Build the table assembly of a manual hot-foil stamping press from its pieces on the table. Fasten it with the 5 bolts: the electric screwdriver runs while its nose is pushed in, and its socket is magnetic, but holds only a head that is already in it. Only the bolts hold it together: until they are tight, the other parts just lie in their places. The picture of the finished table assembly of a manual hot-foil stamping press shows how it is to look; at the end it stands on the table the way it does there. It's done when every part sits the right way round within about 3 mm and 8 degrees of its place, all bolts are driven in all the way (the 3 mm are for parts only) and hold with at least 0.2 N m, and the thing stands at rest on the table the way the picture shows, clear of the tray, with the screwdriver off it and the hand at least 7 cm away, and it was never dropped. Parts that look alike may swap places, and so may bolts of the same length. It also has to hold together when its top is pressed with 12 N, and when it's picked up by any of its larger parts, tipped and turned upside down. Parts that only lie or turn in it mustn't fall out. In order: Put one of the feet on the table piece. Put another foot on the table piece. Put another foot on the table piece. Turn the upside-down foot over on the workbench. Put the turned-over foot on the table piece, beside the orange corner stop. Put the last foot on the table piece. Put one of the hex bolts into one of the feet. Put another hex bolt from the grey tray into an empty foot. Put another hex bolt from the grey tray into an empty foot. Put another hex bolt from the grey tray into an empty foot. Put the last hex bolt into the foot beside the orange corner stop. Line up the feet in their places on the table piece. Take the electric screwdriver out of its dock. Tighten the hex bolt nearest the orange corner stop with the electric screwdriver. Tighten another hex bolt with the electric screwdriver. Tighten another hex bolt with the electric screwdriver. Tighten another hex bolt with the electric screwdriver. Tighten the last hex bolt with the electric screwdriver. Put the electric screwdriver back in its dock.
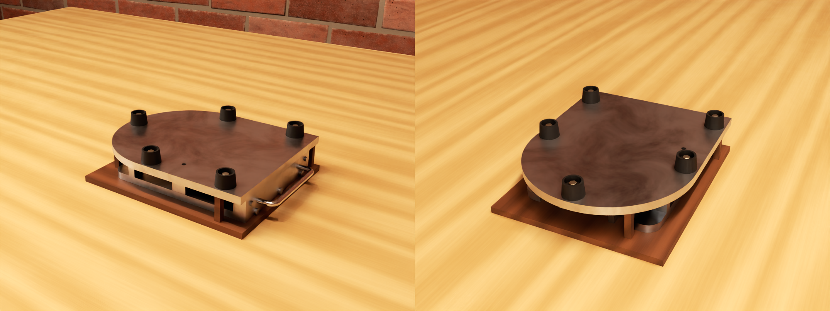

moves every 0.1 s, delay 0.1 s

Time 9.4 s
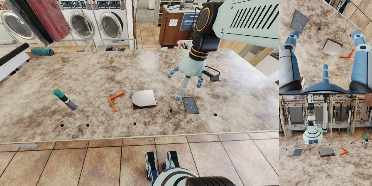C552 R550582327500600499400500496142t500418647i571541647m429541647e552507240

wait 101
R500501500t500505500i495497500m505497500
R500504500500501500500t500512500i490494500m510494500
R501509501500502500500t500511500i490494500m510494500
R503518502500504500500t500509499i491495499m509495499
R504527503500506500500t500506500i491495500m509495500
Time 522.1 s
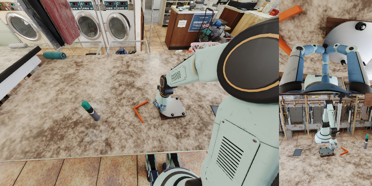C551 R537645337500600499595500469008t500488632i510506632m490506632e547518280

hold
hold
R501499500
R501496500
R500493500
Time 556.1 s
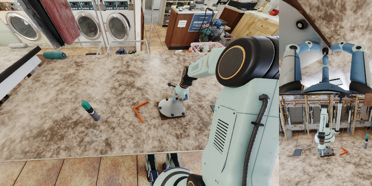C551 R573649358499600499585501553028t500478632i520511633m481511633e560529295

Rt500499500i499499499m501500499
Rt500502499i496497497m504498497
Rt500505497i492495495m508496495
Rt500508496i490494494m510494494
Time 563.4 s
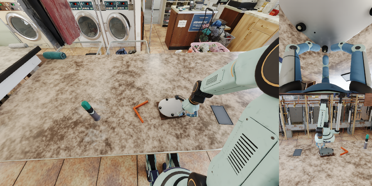C551 R577648326499600499592501540032t500476633i520512633m479512633e560516277

hold
hold
R500500500
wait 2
Rt500504500i498499500m502498500
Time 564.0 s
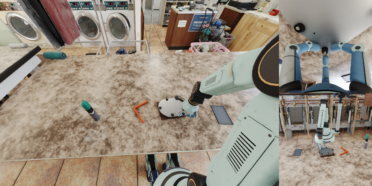C551 R577649326499600499592501540032t500476633i520512633m479512633e560517277

Rt500506500i495497500m504497500
Rm504497500
Rt500501499i498499499m501499499
Rt500502498i496498497m504498497
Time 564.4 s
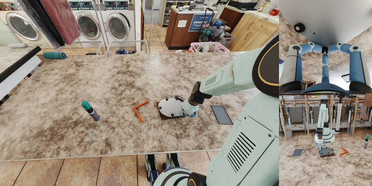C551 R577649326499600499592501540022t500481632i516509633m483510633e560517277

Rt500505497i492496495m508496495
Rt500508496i490494493m510494494
Ri492495495
Rt500497502i503502503m497502503
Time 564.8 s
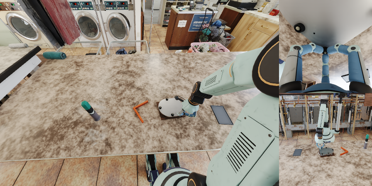C551 R577649326499600499592501540012t500485630i511506629m488507629e560517277

Rt500500501i499500501m501500501
Rt500503499i495497498m505497499
Rt500507497i491495495m509495495
Ri493496496m507496496
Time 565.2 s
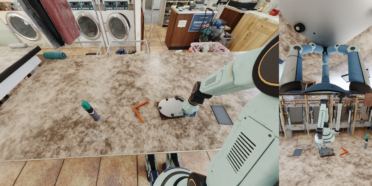C551 R577649326499600499592501540011t500485631i511506630m489506630e560517277

Rt500504498i495497497m504498498
Rt500503499i497498499m502498499
Rt500501499i499499499m501499499
Rt500499500i501500500m499500500
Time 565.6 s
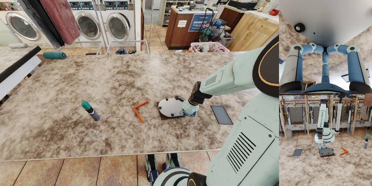C551 R577649326499600499592501540010t500485631i510506631m489506631e560517277

Rt500497500i503501500m498501500
Rt500494500i506503500m495503500
Rt500496500i505503500
hold
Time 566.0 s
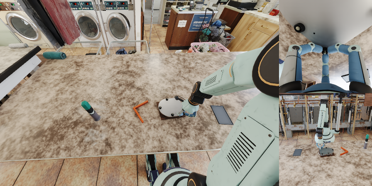C551 R577649326499600499592501540019t500481631i515508631m486508630e560517277

Rm498501501
hold
Rt500499500i501501501m498501501
Rt500499501i502501501m498501501
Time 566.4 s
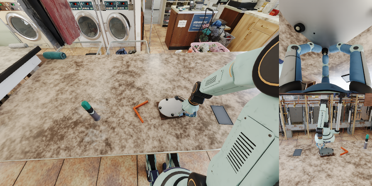C551 R577649326499600499592501540024t500480632i517510631m483510631e560517277

Rm498501501
Ri501501501m499501501
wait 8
Rt500499500i501500500m499501500
Rt500495500i505502500m495503500
R500501501
R500501502t500496500
hold
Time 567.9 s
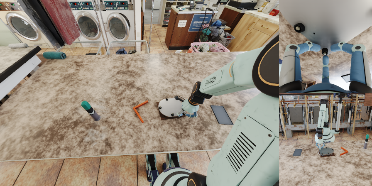C551 R577649326499600499592501540034t500475632i522512632m478513632e560517278

hold
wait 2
Rt500506500i496498500m504498500
hold
Ri496498500m504498500
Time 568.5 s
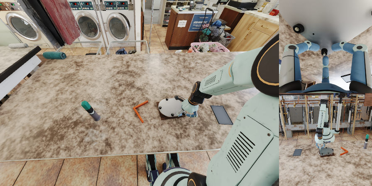C551 R577649326499600499592501540032t500477632i521512632m479513632e560517278

Rt500503500i496498500m504497500
Rt500502500i496498500
Rt500499500i499499500m501499500
Rt500502498i495497497m504497497
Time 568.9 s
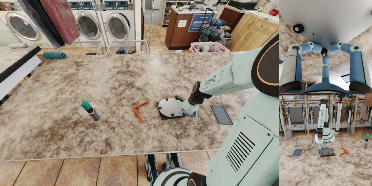C551 R577649326499600499592501540023t500481632i517509632m483510632e560517278

Rt500506497i492495495m508495495
Rt500508496i490494494m510494494
hold
Rt500505498i495498498m506496497
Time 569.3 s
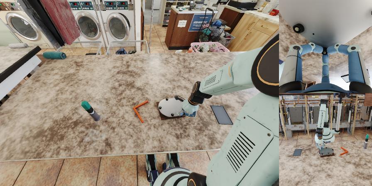C551 R577649326499600499592501540012t500484630i511506629m488507630e560517278

Ri494497497m507496496
hold
Ri495497497
Rt500503498i496498498m505497497
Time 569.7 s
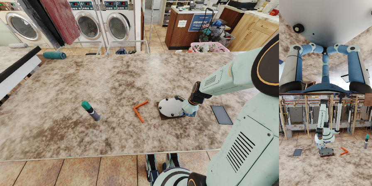C551 R577649326499600499592501540012t500485631i511506630m488507630e560517278

Rt500501499i499499499m502499499
Rt500498500i502501500m498501500
Rt500495501i505503501m495503501
Ri505503501
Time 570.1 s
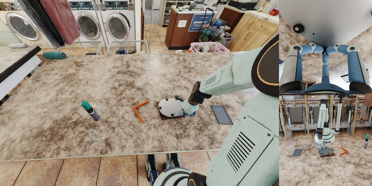C551 R577649326499600499592501540013t500484631i511506629m488507630e560517278

Ri504503501
Ri503502501m498501501
Rt500499501i503502502
hold
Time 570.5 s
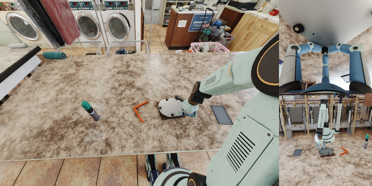C551 R577649326499600499592501540023t500480632i516509631m483510631e560517278

Rm499500501
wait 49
R500499500
R500495500
R500490500
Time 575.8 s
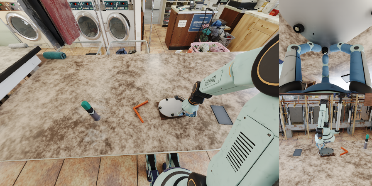C551 R577648326499600499592501540025t500479633i518510632m482510632e560517277

R499483500
R497476499
R496467500
R495460500
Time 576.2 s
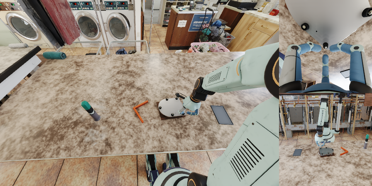C551 R576638326499600499592501540025t500479633i518510632m482510632e557513269

R495455500
R494451500
R493450500
R493451499
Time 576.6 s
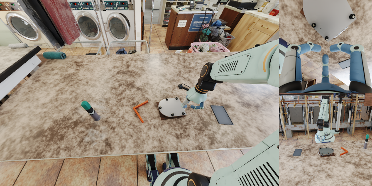C551 R573617326499600499592501540025t500479633i518510632m482510632e553508256

R490453499
R486456499499498500500t500494500i505503500m495503500
R477467500499495500500t500487503i515509508m484509508
R467479501500492500500t500485507i515509508
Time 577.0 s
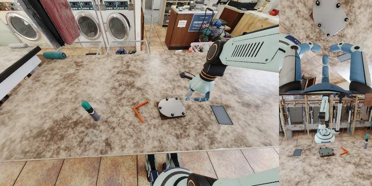C551 R567599326500600499590501543036t500473633i523513634m477513634e551506246

R458490502500489501500t500489507m489507507
R453498501500487501500
R451502500499486501500
R450501498499486501500t500498501
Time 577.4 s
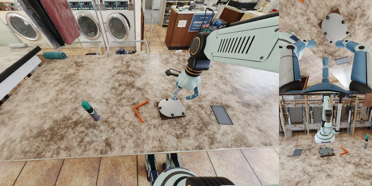C551 R548597326500600499581500559060t500463640i533520640m467519641e552506244

R449501498500486501500t500499500
R448501498500486501500
R449501499500486501500t500499500
R450502500500486501500
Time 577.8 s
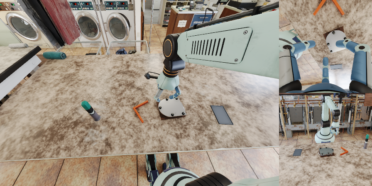C551 R526596326501600499567500575061t500462641i533520640m467520641e553506248

R451502499500486501500
R451501499500487501500
R451501499500487502500
R452501499499486501500
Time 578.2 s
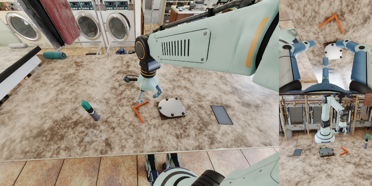C551 R504597325501600499550500586062t500461641i533520640m467520641e549508255

R451501500499486501500
R449501501500486501500
R448500500500486501500
R449500500500486501500
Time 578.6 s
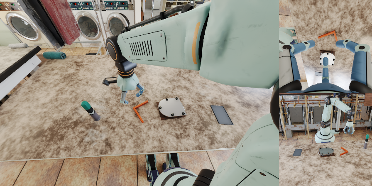C551 R482597325501600499531501595062t500461641i533520640m467520641e539511264

R449501500500486501500
R448501500500486501500
R449502500500487501500
R450502500500487501500
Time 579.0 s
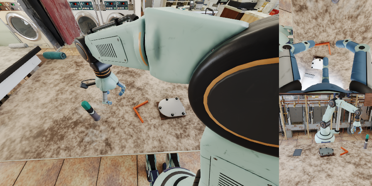C551 R460597325501600499511501599062t500461641i533520640m467520641e526518271

R450501499500486501500
R451500499500486501500
R453500499500487501500
R457500499500488501500
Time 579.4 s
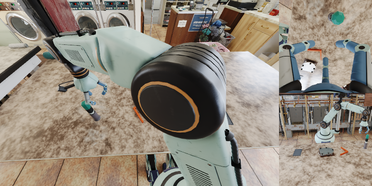C551 R439597325501600499490501600062t500461641i533520640m467520641e510527276

R463500499500490501500
R470500498500492501500
R480500499500495501500
R487500500501497500500
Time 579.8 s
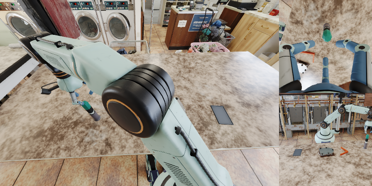C551 R426597324501600499478502598062t500461641i533520640m467520641e499537278

R492500500501498500500
R496500500
hold
R500500501
